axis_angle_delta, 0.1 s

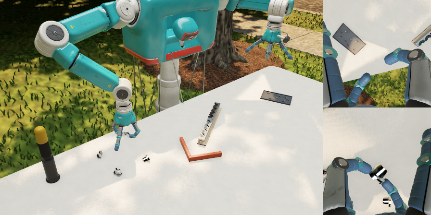R 249 -407 36, 0 0 -100, 81 58 0, 28, tips 0 -21 111, 90 0 114, 0 20 111, -89 0 115. L 377 270 264, 0 0 -100, 48 -88 0, 37, tips 0 25 111, 95 0 110, 0 -25 111, -96 0 109. Base. Camera 1056 -825 734, -68 50 -53, 59 81 0

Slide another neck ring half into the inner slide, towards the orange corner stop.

right position: 0.1 0.9 2.5; rotation: 0.01 0.05 -1.00 2.4; gripper: 1.3; thumb: 0.0 0.1 -0.1; index: -0.2 0.0 0.0; middle: 0.0 -0.3 -0.1; ring: -0.2 0.0 -0.2
left gripper: 3.7; index: 0.1 0.0 -0.1; middle: 0.0 0.0 0.0; ring: 0.0 0.0 0.0
base: 0.0 0.0 0.0
